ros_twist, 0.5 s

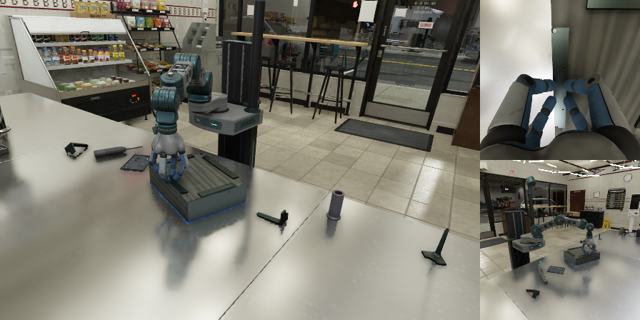R 673 307 857, 0 0 -100, -45 89 0, 27, tips 0 -23 156, 23 0 156, 0 23 156, -23 0 157. Base. Camera 1328 1029 1358, -76 -51 -41, -57 82 5

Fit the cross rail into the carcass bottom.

twist: {linear: {x: -0.006, y: 0.002, z: -0.001}, angular: {x: 0.00, y: 0.00, z: 0.00}}
gripper: {position: 0.012}
thumb: {thumb_x: 0.000, thumb_y: 0.000, thumb_z: 0.000}
index: {index_x: 0.000, index_y: 0.000, index_z: 0.000}
middle: {middle_x: 0.000, middle_y: 0.000, middle_z: 0.000}
ring: {ring_x: 0.000, ring_y: 0.000, ring_z: 0.000}
cmd_vel: {linear: {x: 0.000, y: 0.000}, angular: {z: 0.000}}
